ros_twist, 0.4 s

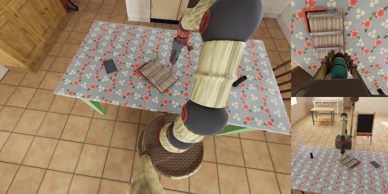R 535 -226 960, 1 0 -100, 38 -92 0, 34. Base. Camera 34 170 1623, 38 -13 -91, -31 -95 0

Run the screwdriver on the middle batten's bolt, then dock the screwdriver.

twist: {linear: {x: 0.040, y: 0.019, z: -0.005}, angular: {x: 0.00, y: 0.00, z: 0.20}}
gripper: {position: 0.001}
cmd_vel: {linear: {x: 0.000, y: 0.000}, angular: {z: 0.000}}
